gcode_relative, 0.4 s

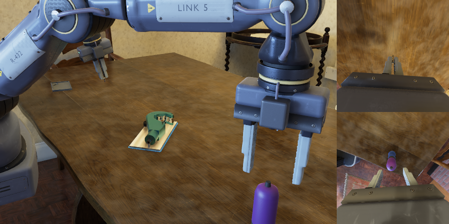R 362 -706 240, 0 -1 -100, 50 -86 0, 58. L 501 217 122, 24 -4 -97, 97 -7 24, 6. Base. Camera -16 -1023 511, 50 78 -37, 84 -54 1

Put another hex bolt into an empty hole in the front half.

T2 G91 G1 X26.1 Y-90.4 Z2.2 A-14.0 B3.7 C4.2 S0.0
